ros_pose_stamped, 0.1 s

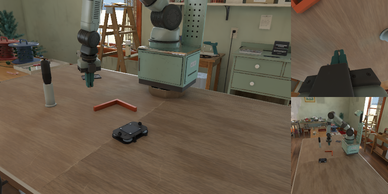R 290 -274 71, -7 -14 -99, 90 -44 0, 6. Camera 1023 478 414, -80 -48 -37, -52 85 3
pose: {position: {x: 0.2897, y: -0.2744, z: 0.0706}, orientation: {x: 0.846, y: 0.528, z: -0.067, w: 0.040}}
gripper: {position: 0.0061}

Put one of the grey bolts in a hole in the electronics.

pose: {position: {x: 0.3177, y: -0.2283, z: 0.0697}, orientation: {x: 0.836, y: 0.548, z: -0.019, w: 0.010}}
gripper: {position: 0.0001}
